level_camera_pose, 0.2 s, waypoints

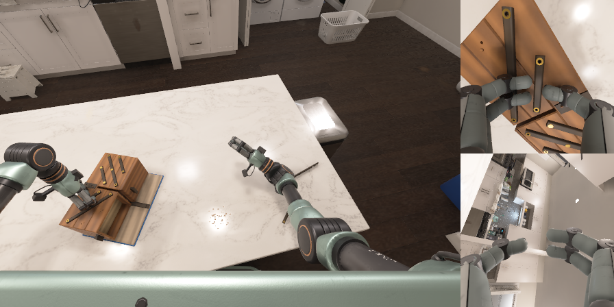R 1 599 464, -82 -31 49, -3 -82 -57, 22, tips 0 -20 130, 12 19 131, -12 19 131. L -474 650 252, 8 99 -8, -65 11 75, 12, tips 0 15 128, 12 -14 130, -12 -14 130. Base. Head 0 56. Camera 785, 0 83 56, 100 0 0
R500650366418469549497418443022t500500500i500500500m500500500 L381663313508599492435511575012t500500500i500500500m500500500 B500500500 E500500

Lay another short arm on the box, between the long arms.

L381663313508599491435512575020t500508504
